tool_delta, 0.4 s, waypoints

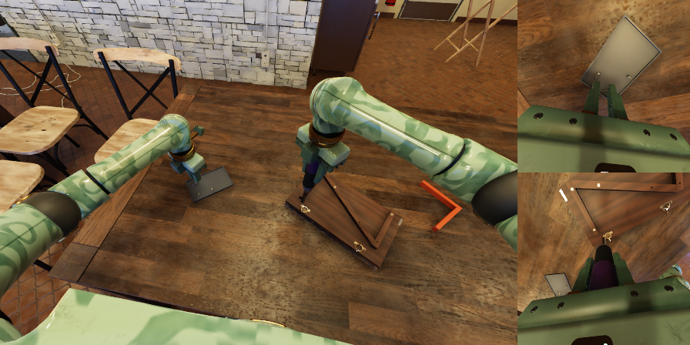R 136 434 330, 0 100 0, 58 0 -82, 33. L -211 570 420, 0 100 7, 80 4 -60, 15. Base. Camera 1394, 0 79 61, 100 0 0

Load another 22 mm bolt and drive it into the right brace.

R500500499500500500490 L493481529495493497500 B500500500
